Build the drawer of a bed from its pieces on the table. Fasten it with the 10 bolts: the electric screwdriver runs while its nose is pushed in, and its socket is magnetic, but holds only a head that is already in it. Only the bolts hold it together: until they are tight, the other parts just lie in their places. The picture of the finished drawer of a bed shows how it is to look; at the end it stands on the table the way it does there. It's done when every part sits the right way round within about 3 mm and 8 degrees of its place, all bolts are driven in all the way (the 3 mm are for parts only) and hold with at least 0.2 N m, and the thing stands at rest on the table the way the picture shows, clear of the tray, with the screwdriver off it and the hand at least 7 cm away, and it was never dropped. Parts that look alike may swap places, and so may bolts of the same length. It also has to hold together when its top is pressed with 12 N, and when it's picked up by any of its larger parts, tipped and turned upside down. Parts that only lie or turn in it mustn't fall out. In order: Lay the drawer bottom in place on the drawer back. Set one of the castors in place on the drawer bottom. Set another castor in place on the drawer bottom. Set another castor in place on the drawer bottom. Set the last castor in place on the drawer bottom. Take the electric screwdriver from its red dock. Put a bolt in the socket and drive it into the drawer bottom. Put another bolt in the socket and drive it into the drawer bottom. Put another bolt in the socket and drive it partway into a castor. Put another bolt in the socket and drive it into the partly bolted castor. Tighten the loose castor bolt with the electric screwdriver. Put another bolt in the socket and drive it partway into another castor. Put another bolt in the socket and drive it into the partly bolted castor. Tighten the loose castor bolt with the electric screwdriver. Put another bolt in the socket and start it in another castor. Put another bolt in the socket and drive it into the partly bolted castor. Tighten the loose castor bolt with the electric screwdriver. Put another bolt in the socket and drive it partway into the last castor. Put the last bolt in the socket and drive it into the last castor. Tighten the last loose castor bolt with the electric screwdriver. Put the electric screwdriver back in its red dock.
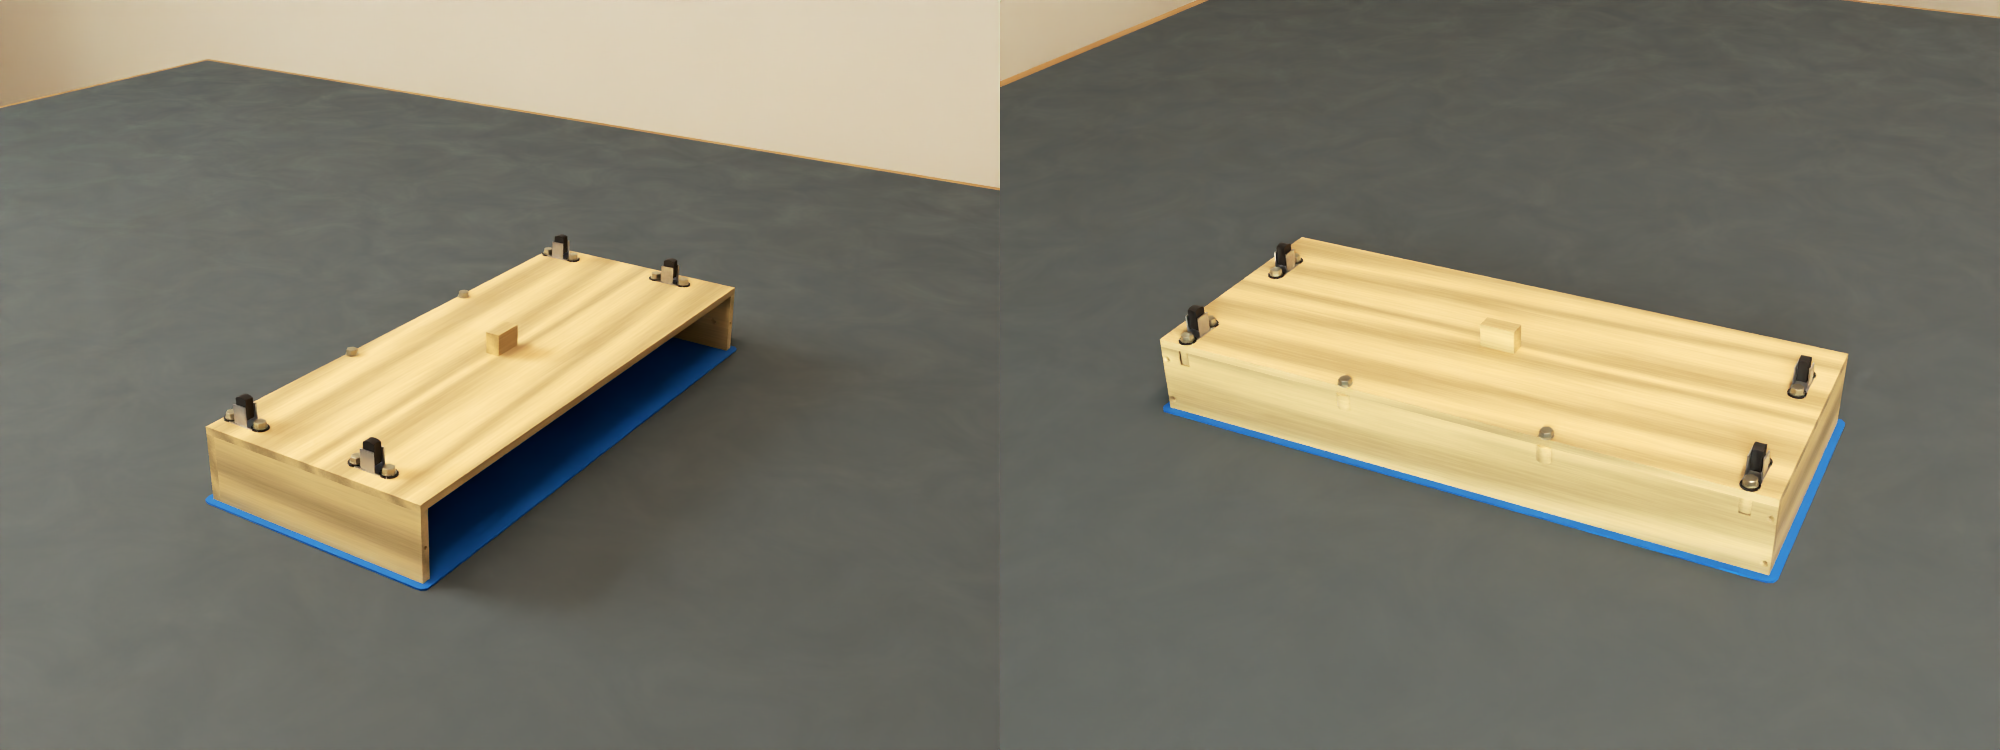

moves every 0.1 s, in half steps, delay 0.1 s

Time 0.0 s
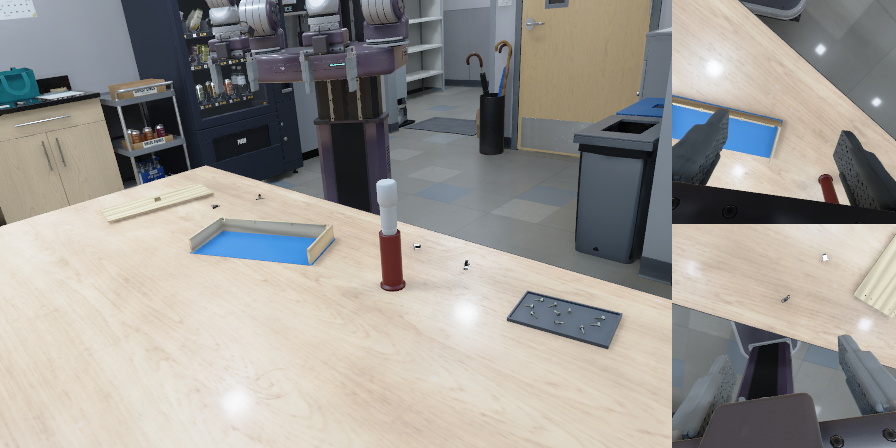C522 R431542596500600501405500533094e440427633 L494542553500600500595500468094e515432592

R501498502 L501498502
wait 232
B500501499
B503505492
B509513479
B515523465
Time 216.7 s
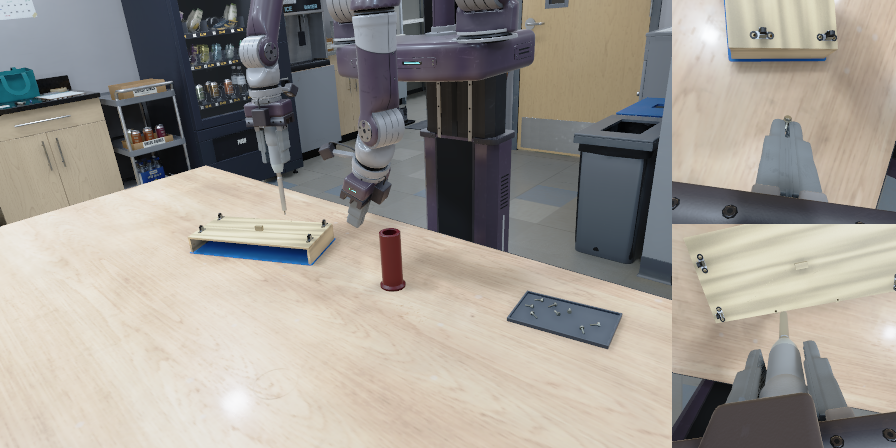C522 R460574529501600500408501539035e482457559 L497599490474588539561484578002e522479474

R510498498 L399500528501516522500
R512500497 L396498529500516524500
R513504500 L410498531499512522500
R511504501 L426502531499508517500
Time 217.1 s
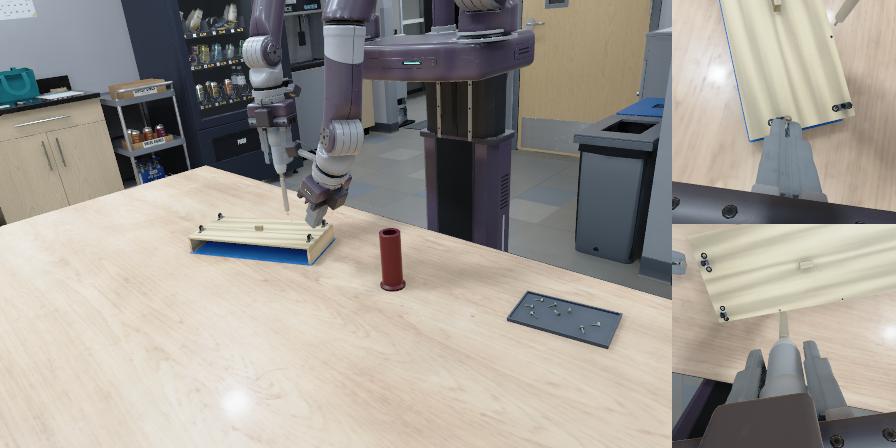C522 R461575528501600500408501539035e483458558 L476599497465584543572494569002e513484482

R507502499 L439510536501504512500
R503502499 L448516535501502507500
R502500501 L465520528
L481520517
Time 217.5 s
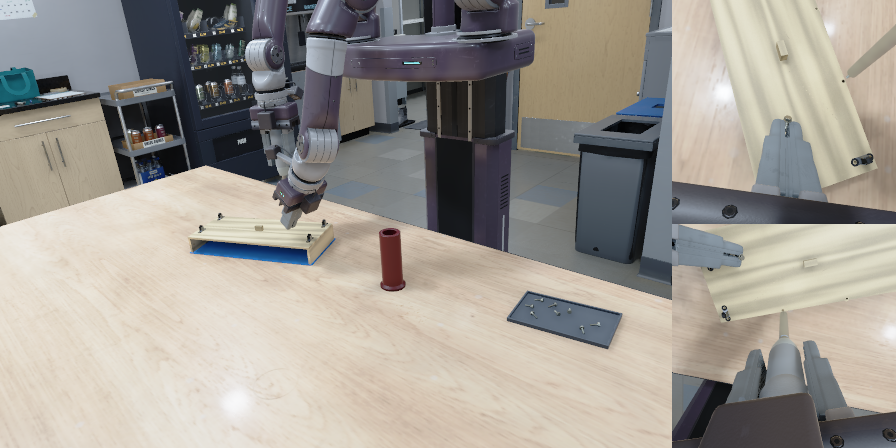C522 R462576528501600500408501539035e483458557 L463602504462581544574499567002e508490490

L491516509
L498510504
L502506501
hold
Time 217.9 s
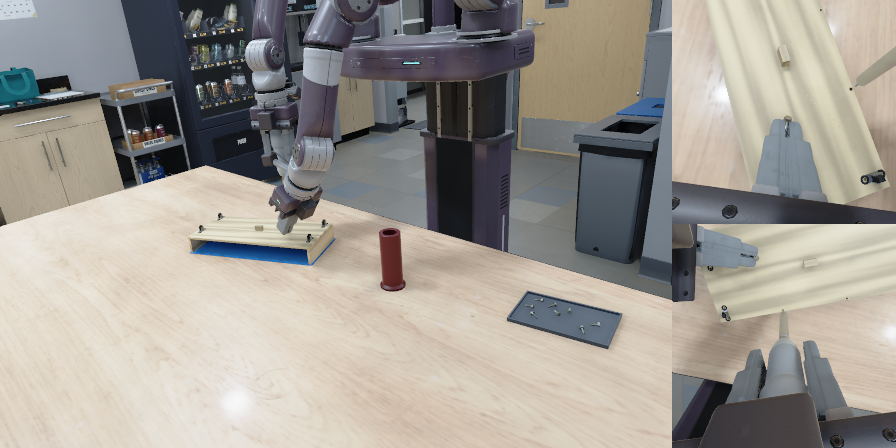C522 R462576528501600500408501539035e483458557 L461606505461581544574499567002e506494492

hold
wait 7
R502500501
R502502501
R502502501
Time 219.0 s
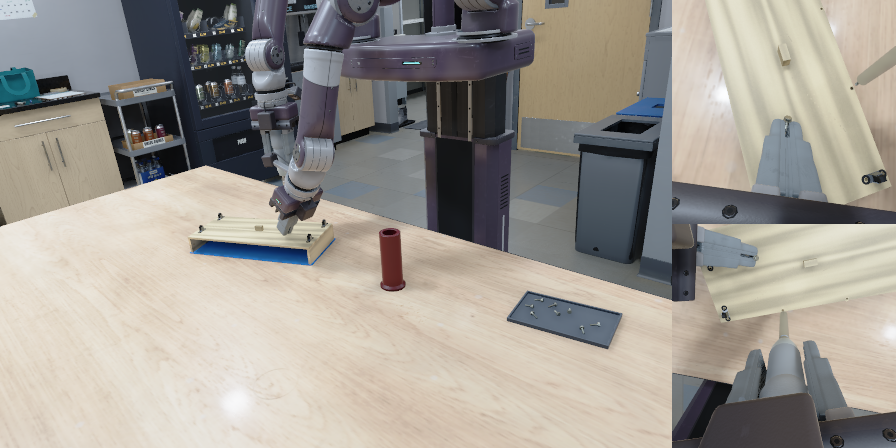C522 R462576528501600500408501539035e483459557 L461606505461581544574499567002e506495492

R502502501
R502504501
R504502500
R504500500
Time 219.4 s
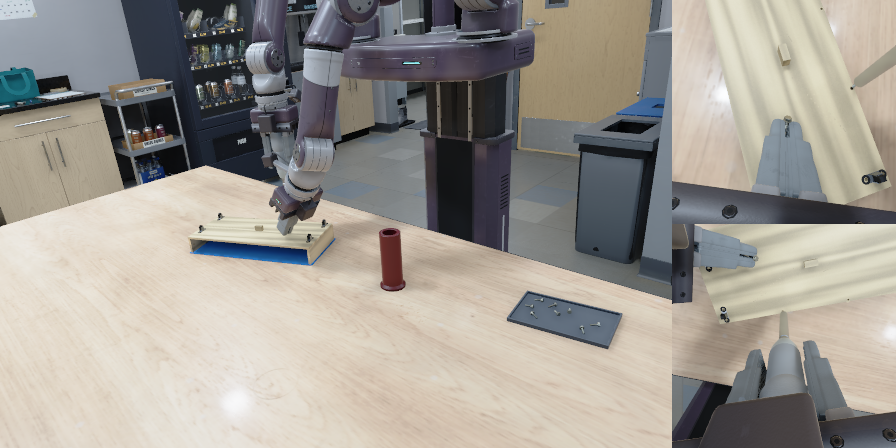C522 R462578528501600500408501539035e482460557 L461606505461581544574499567002e506495492

R502500501
R501502503
R501502503
R502500501
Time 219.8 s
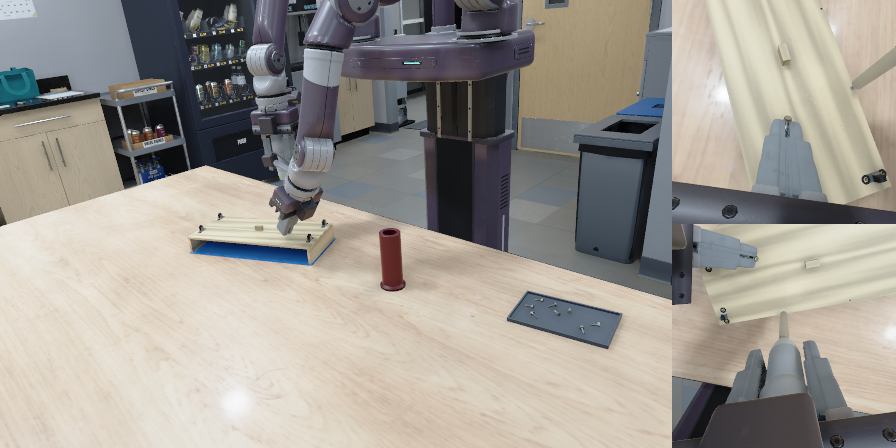C522 R463579528501600500408501539035e482460556 L461606505461581544574499567002e506495492

R502500501502500501500
R502502501
hold
R502500501
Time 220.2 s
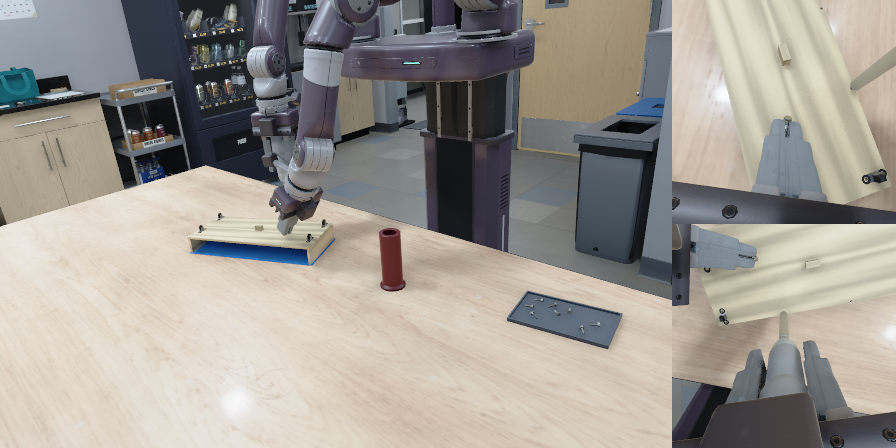C522 R463580528501600501408500539035e482461556 L461606505461581544574499567002e506495492

R502496501
hold
hold
hold
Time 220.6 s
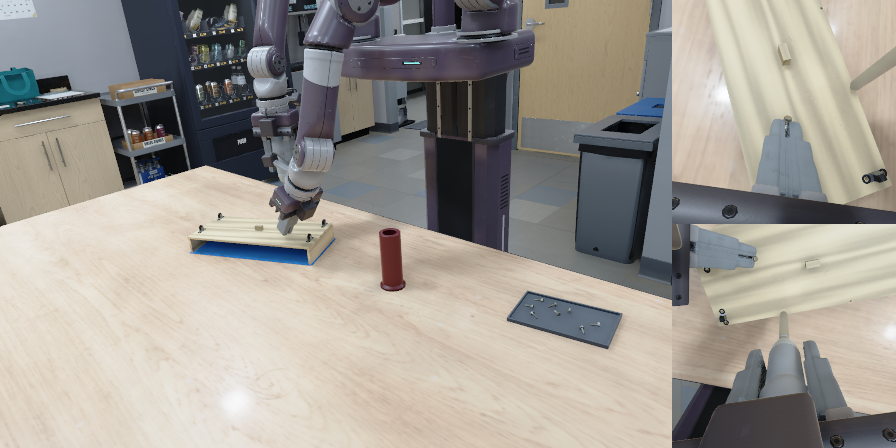C522 R463580528501600501408500539035e482461556 L461606505461581544574499567002e506495492

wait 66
R502500501
R502506501
R504510502
hold
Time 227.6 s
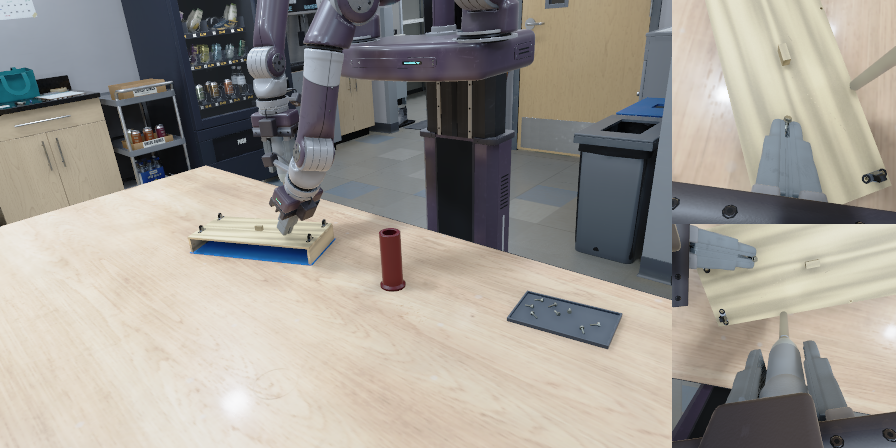C522 R463580528501600501408500539035e482462555 L461606505461581544574499567002e506495492

hold
hold
R504504502
hold
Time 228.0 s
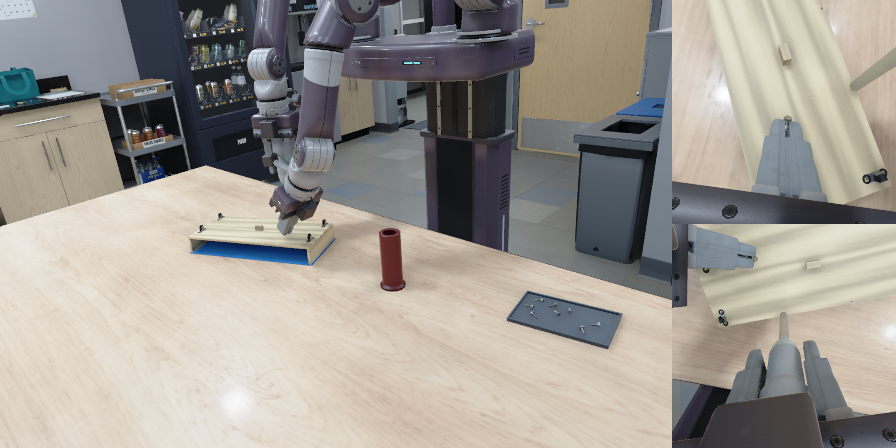C522 R463580528501600501408500539035e482462555 L461606505461581544574499567002e506495492

hold
hold
hold
hold
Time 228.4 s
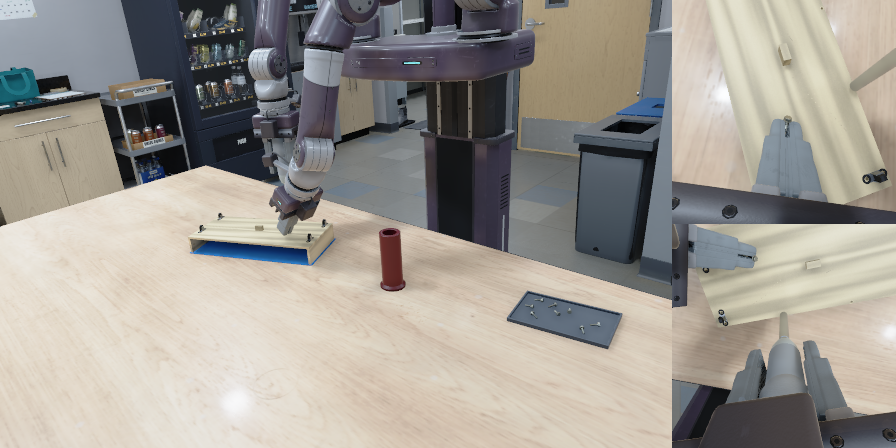C522 R463580528500600501408500539035e482462555 L461606505461581544574499567002e506495492

hold
hold
hold
hold
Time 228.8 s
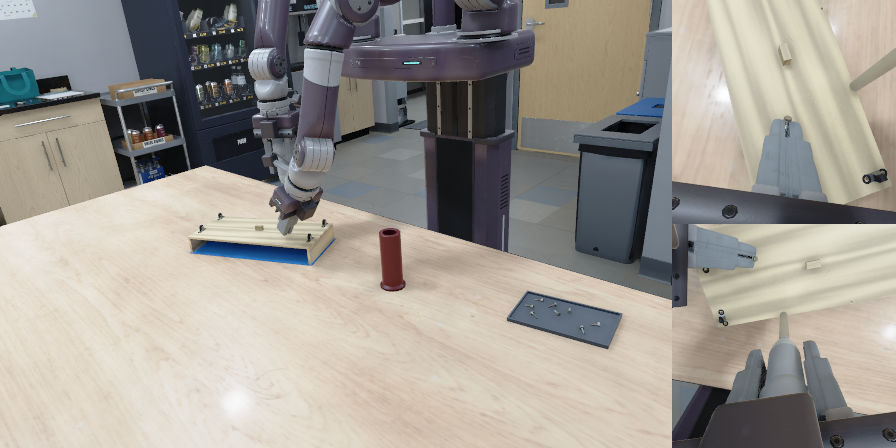C522 R463581528500600501408500539035e482462555 L461606505461581544574499567002e506495492

R501504503
hold
hold
hold
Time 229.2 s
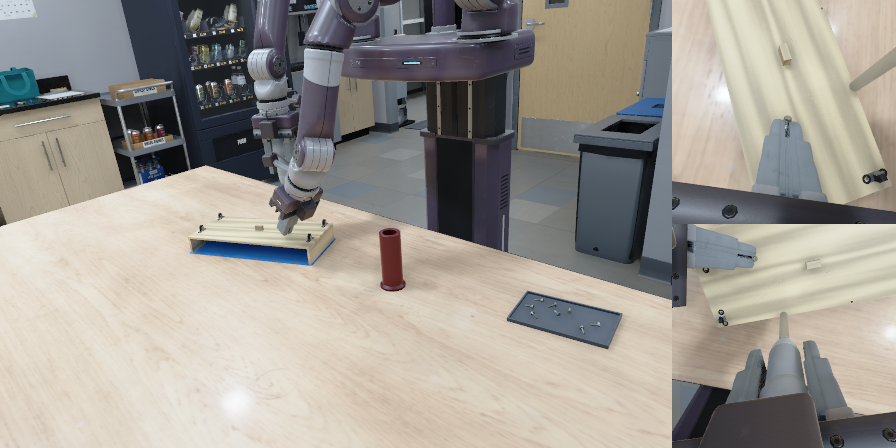C522 R463581528501600501408500539035e482462555 L461606505461581544574499567002e506495492

hold
hold
hold
hold
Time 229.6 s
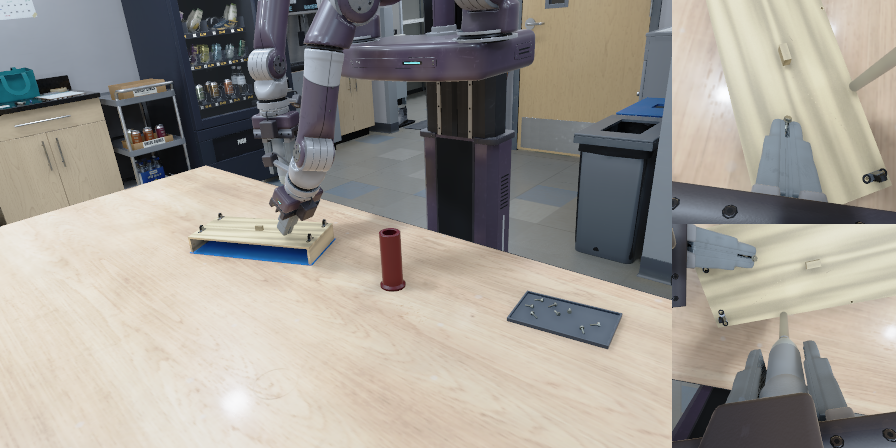C522 R463581528501600501408500539035e482462555 L461606505461581544574499567002e506495492

R502502501
R502500501
R502496501
hold
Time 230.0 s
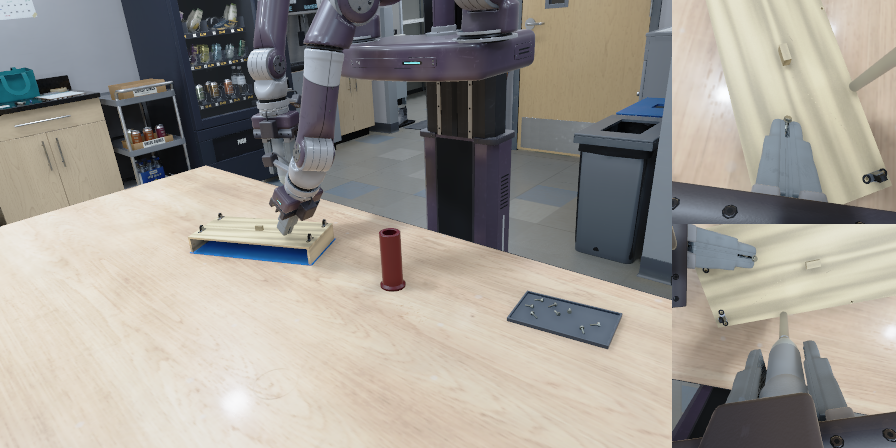C522 R463580528501600501408500539035e482462555 L461606505461581544574499567002e506495492

hold
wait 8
R502500501
R502502501
R502506501
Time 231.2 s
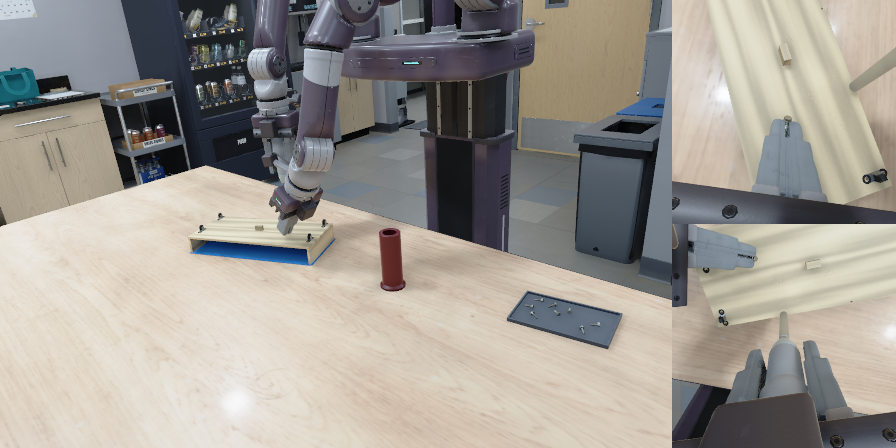C522 R463580528501600501408500539035e482462555 L461606505461581544574499567002e506495492

hold
R504504502
hold
R503506504
